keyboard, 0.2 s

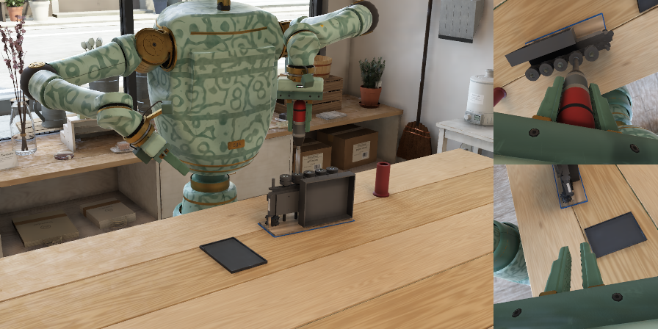R -143 483 1378, 64 71 28, 40 0 -92, 14. L 135 423 1527, 1 100 0, -99 1 11, 31. Base. Camera 680, 0 32 95, 100 -1 0

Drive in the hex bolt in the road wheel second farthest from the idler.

L> f1 s1 x31
